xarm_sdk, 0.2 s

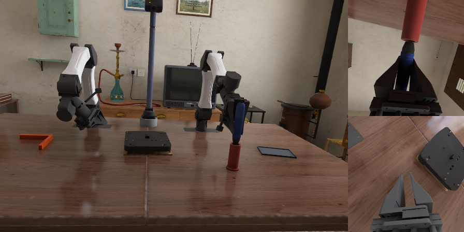R 272 -203 83, -32 57 -75, 52 77 37, 18. L 545 318 143, 91 3 -42, -3 100 0, 30. Camera 1360 -9 386, -97 11 -23, 10 99 7
right.set_servo_cartesian([271.8, -203.3, 83.0, 153.9, -32.8, 161.1])
right.set_gripper_position(206)
left.set_servo_cartesian([545.4, 317.7, 143.2, -179.8, 65.5, -178.1])
left.set_gripper_position(340)

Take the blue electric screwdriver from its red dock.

right.set_servo_cartesian([272.1, -203.5, 82.9, 153.9, -32.7, 161.0])
left.set_servo_cartesian([544.6, 317.8, 162.6, -179.9, 65.2, -178.2])
left.set_gripper_position(227)
